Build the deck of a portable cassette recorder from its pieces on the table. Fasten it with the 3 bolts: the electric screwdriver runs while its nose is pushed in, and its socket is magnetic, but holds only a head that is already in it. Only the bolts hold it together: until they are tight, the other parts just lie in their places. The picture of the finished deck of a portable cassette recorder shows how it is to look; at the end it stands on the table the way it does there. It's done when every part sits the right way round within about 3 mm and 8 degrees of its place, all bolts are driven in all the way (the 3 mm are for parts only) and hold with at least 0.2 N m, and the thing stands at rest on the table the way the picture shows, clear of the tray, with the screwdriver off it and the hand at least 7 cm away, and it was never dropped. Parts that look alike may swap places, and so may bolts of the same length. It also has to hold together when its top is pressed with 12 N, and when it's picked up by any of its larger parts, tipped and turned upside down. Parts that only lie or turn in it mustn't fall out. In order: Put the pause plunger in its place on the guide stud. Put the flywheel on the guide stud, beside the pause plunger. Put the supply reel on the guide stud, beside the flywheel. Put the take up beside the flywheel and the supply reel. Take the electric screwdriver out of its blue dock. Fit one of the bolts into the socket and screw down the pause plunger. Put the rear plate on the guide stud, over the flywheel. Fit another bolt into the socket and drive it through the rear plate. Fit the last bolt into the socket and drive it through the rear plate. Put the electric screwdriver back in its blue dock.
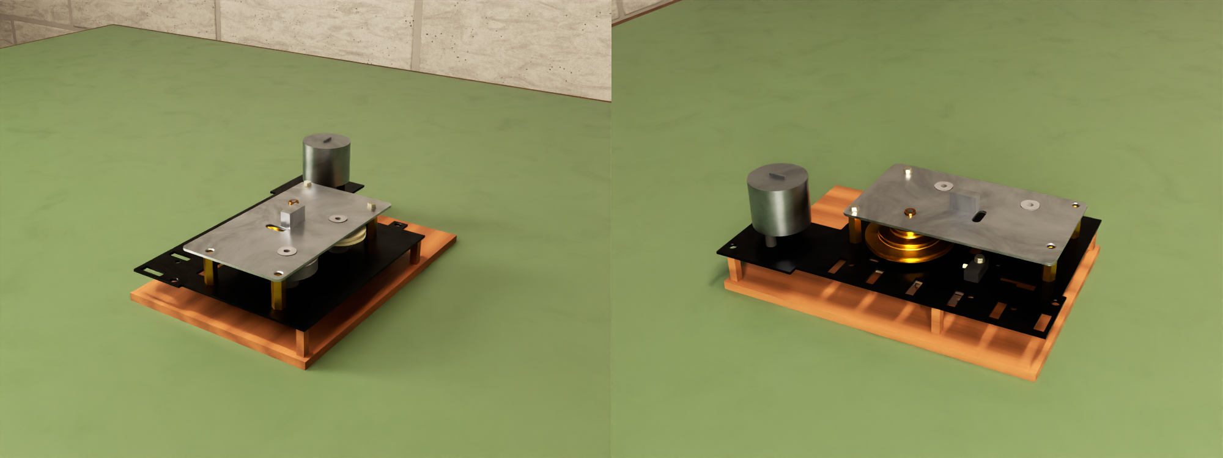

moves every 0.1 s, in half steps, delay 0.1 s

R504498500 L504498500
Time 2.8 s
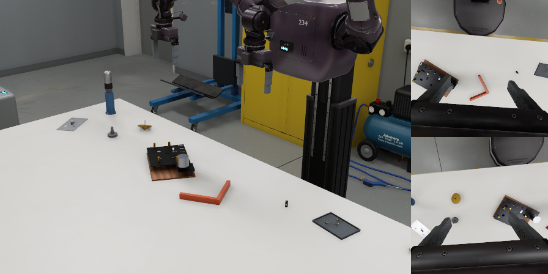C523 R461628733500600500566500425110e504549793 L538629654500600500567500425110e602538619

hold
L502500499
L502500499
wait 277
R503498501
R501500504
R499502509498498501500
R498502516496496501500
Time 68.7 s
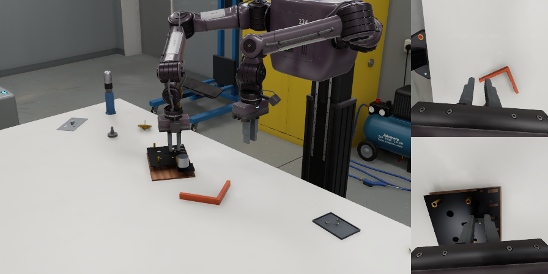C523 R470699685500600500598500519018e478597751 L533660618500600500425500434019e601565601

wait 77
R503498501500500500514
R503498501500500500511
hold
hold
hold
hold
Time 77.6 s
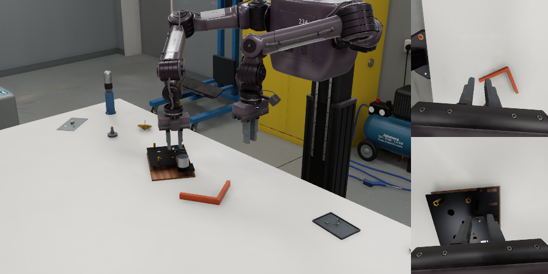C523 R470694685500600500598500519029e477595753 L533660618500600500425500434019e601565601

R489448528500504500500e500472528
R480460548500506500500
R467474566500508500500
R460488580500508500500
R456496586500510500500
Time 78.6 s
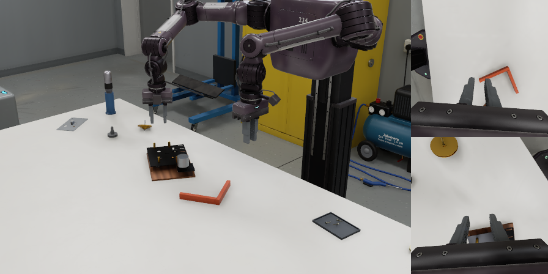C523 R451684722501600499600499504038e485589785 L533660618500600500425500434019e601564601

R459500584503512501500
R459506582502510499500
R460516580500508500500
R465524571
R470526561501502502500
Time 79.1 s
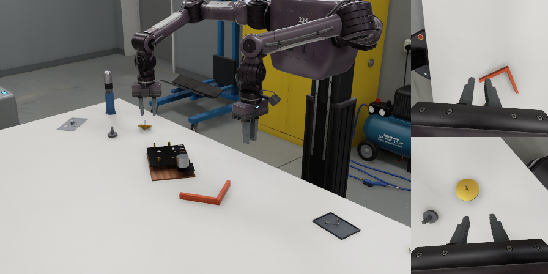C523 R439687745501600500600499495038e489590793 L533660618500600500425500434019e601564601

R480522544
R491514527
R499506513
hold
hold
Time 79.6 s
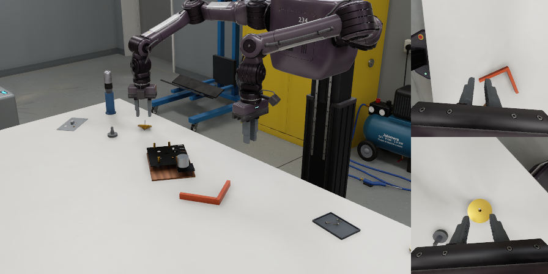C523 R435691753500600500600500494038e490591793 L533660618500600500425500434019e601564601

hold
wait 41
R503500501500502500486
R504502505
R505504509500504500500
R507514512
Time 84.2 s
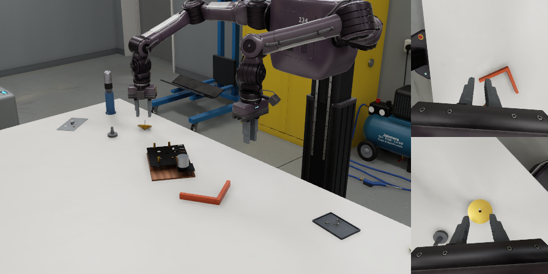C523 R435692754500600500600500493027e490591794 L533660618500600500425500434019e601564601

R506526510500504500500
R505532507
R504530500e490502485
R504520499
R501506497
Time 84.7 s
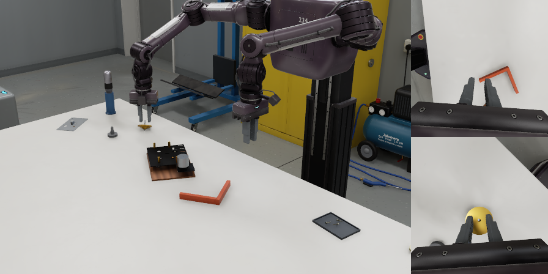C523 R436700756501600500600499491024e489592792 L533660618500600500425500434019e601565601

hold
R503498501
R503498501500500500476
hold
hold
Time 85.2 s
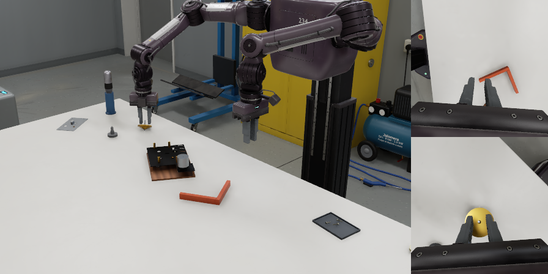C523 R436701756501600500600499491024e489592792 L533660618500600500425500434019e601565601

hold
hold
hold
hold
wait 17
L503500501500500500540
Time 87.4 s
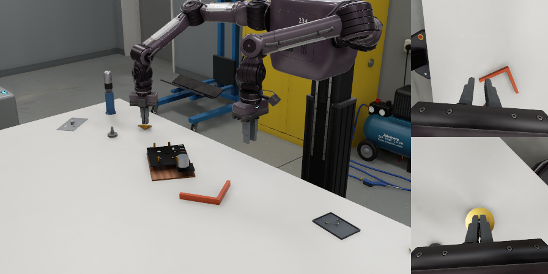C523 R436701756501600500600499491003e489592792 L533660618500600500425500434019e601565601

R502492499 L503498501503502503540
R502486499 L499498503507508508540
R503470501 L497498508515516518540
R503450501 L494498513525522527540
R505438496498498501500 L490496514531530535540
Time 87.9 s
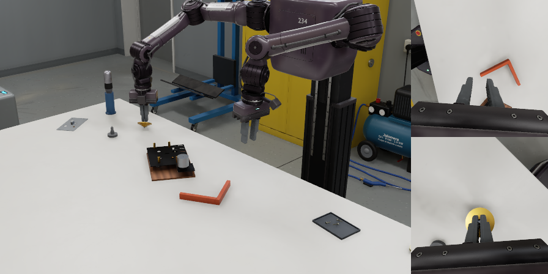C523 R435695756501600500600499491003e490591794 L532660620489599513418498442040e610568597

R510434488496494500500 L487494518534536545539
R521440471490488497500 L486492518535536551500e581544482
R532450449484482498500 L484490521532534556500
R545464433480478497500 L484488521529532559500
R555476421475472497500 L488488520528530562500
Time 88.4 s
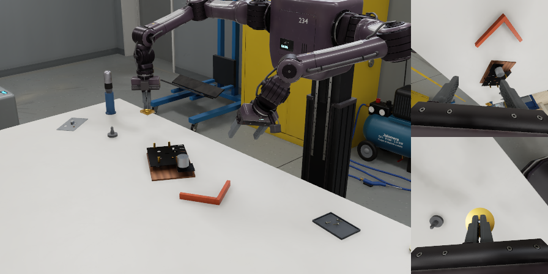C523 R442681745503599489600498504003e494589799 L527658625456575549411469467079e631580593

R561482413471470498500 L489486515527526565500
R561484413470470499500 L489486515523522566500
R561484414468470501500 L489486515521518567500
R563484414469470503500 L490486514520514569500e497558503
R563484414470472505500 L494496513517510562500
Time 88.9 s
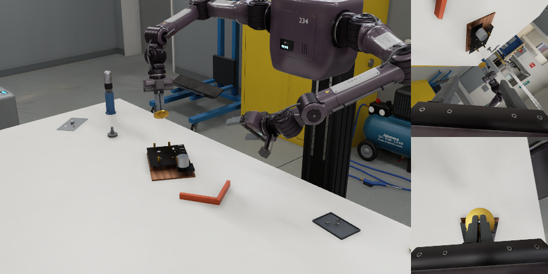C523 R458676721509593464594504533003e497589803 L523654629436527572438426472079e638595594

R559482413468472506500 L496510512516506552500
R559482413466472507500 L497520510511502539500
R559482413467472508500 L497528508507500523500
R561482413468474510500 L496522506504500511500
R561482413466476513500e485500482 L500514504
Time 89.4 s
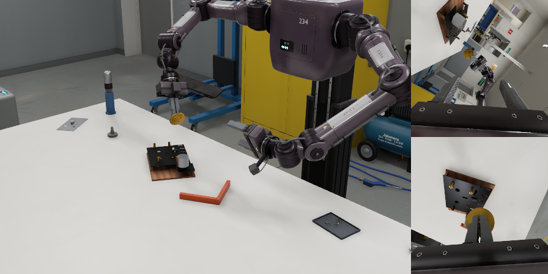C523 R474672697515579441582523553003e496590802 L522660631434500575462414467079e633609596

R561482414466478513500
R560480415465478514500 L503502501
R558482416465478515500
R560482415466480517500e471510458 L503498501
R560480415466482517500 Le500504500
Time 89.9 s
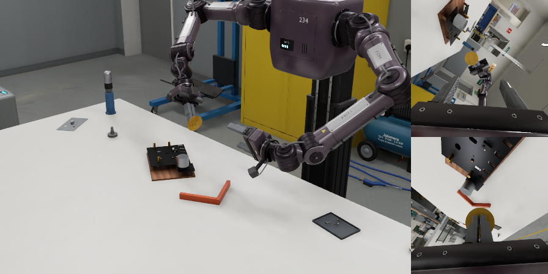C523 R491667673520560422565551556003e491592794 L522660632434500575462414467079e632609596

R556478417465484520500e469518448
R558480418465486520500
R560476415463486521500
R556484423467488519500
R546484431470492518500e479532433
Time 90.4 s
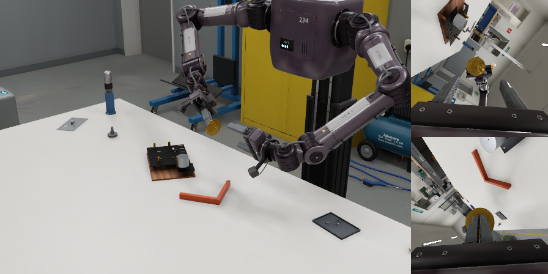C523 R506662650523536410545578543003e483599779 L522660632434500575462414467079e632609596

R536486450477496513500
R525490469485498510500
R513494484491498505500
hold
R503498501498500501500
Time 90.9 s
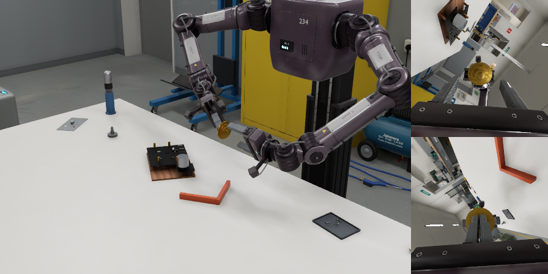C523 R512660641523527407538586534003e481604771 L522660632434500575462414467079e633610596

R501498502
hold
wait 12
L498498505
L494496511
L486496520
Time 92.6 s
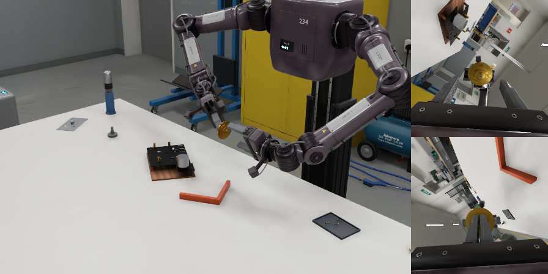C523 R512660641523527406537586534003e481604771 L521660632434500575462414467079e632610596

L478496528
L475496531500502500500
L477498528
L481498522
L489500515
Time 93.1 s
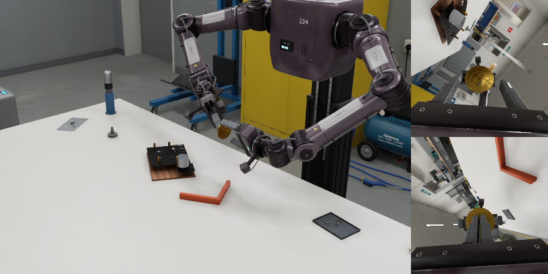C523 R512660641523527406537586534003e481604771 L515660639435500576462414467079e627612596

L495498508
L500498504
hold
L503498501500500500460
L503498501500500500460
L503498501500500500460
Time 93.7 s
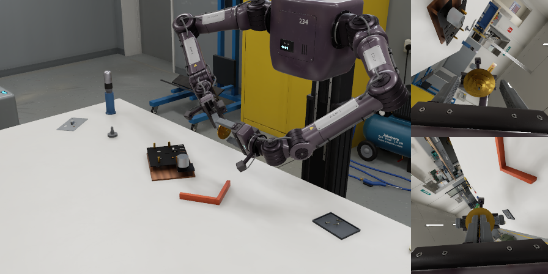C523 R512660641523527406537586534003e481604771 L514660640435500576462414467079e626612596

L503500501500500500460
L503500501500500500460
L501498502500500500490
L501498502498500501490
L501498502498500501490
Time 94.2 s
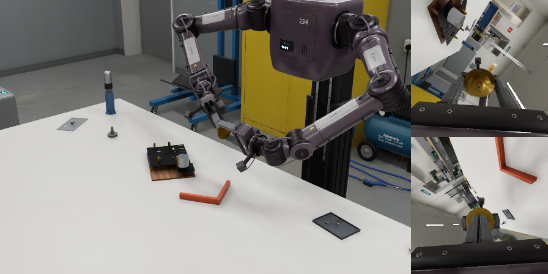C523 R512660641523527406537586534003e481604771 L514660640435500576462414467059e626612596

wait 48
R503498501500500500516
hold
hold
hold
hold
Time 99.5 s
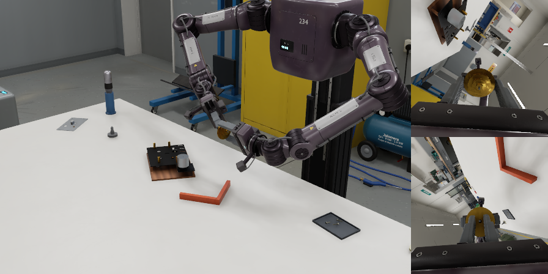C523 R512660641523526406537586534019e481604771 L514660640435500576462413467059e626612596

hold
R498500505 L504498500
R492500512 L507498497
R480502521503500501500 L512498491499500498500
R471504530504500500500 L516498485497500497500
R456508536514500503529 L516500481490500491500
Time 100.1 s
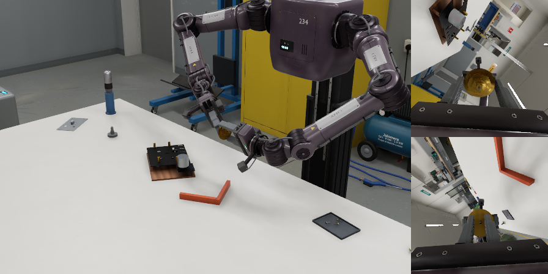C523 R508661644523528407537586535019e482602775 L515660639435501576461414468059e628611596

R440514540526498507500 L515506477478500483500
R427520539540498510500e498454511 L510508477468500472500e494426485
R417526536556500513500 L505512479457500461500
R408530533564502516500 L502514478451502455500
R403532533567502517500 L506516476448502454500
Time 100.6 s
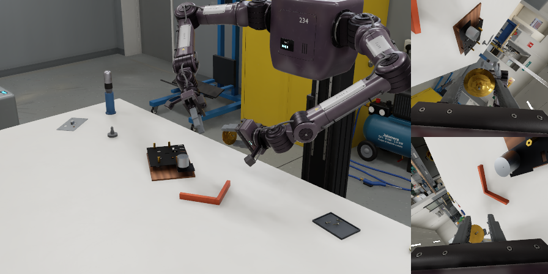C523 R489666654520561423530571564045e481591776 L518663633440539570439421492059e627591593

R406532534568502517500e475450402 L507512474448500454500
R408528535568502517500 L509510473447500452500
R409528537567502517500 L509508473445500452500
R409532537564502516500 L509510473446500454500
R415532530553500514500 L509508473449500455500
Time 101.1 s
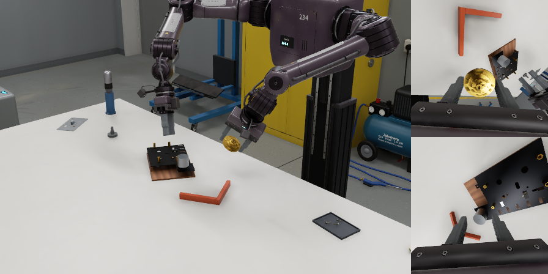C523 R463675664507596474525524594048e477580746 L520667625470588536412460524059e607569597

R426538524538500511500 L507512474454498458500e395474555
R444540517524500508500e521518410 L505520479461498466500
R464538512513500506500 L505528485474500476500e427510543
R480524503 L503528490484500487500
R496518506 L505530496493500494500
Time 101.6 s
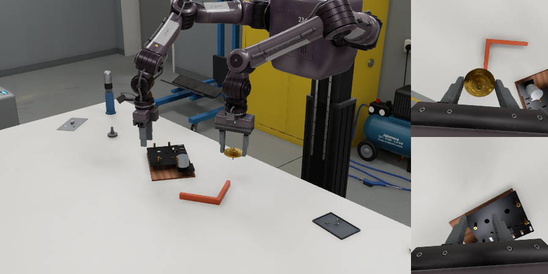C523 R446687669500600500524500597048e481585728 L521674617501600501405501531059e586566608

L501516497e487522501
hold
L503500501
hold
hold
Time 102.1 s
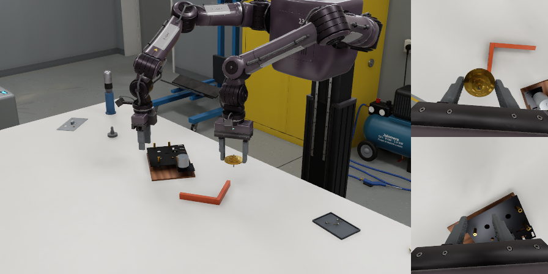C523 R446687669500600500524500597048e481585728 L521676617501600500405501531059e585569608

L503498501
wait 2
B501494497
B502483492
B502471486
B503461480
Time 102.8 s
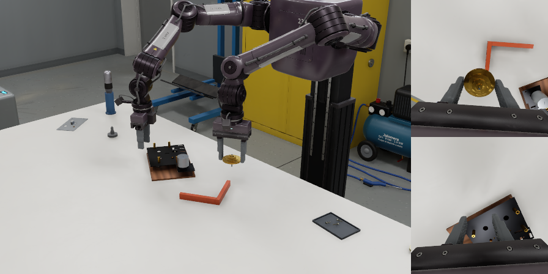C523 R442687674499600501526500597048e476585736 L517676620501600501405500533059e578569613

B504452476
B504446474
B504445473
B504446473
B503451475
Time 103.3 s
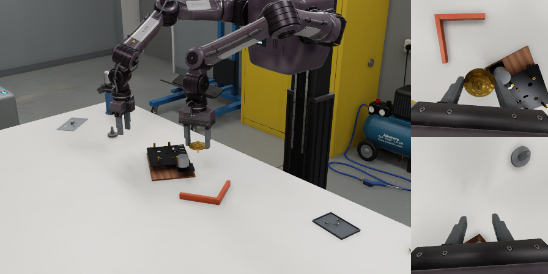C523 R417687711500600500535500594048e458585769 L486676650501600500409501542059e547569637

B503457479
B503466483
B502478489
B501491495
hold
